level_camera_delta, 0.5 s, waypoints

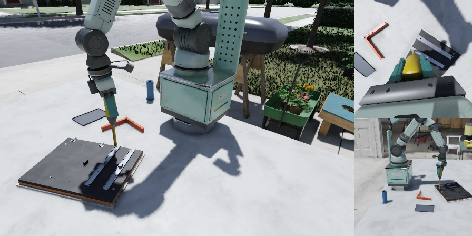R -207 344 666, 12 99 6, 45 0 -89, 39. Camera 527, 1 48 88, 100 -3 0

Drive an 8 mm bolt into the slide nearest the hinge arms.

R501503499500500500490
